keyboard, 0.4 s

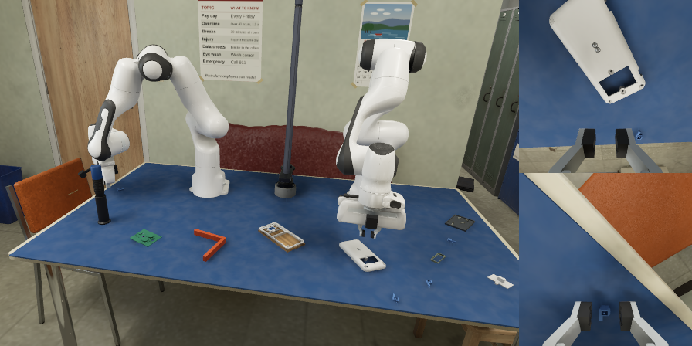R -690 636 1460, 1 100 0, -57 0 82, 26. L 355 561 940, -1 100 -1, 97 0 -24, 19. Camera 681, 1 36 93, 100 -2 0

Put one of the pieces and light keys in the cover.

R> d9 f4 w6
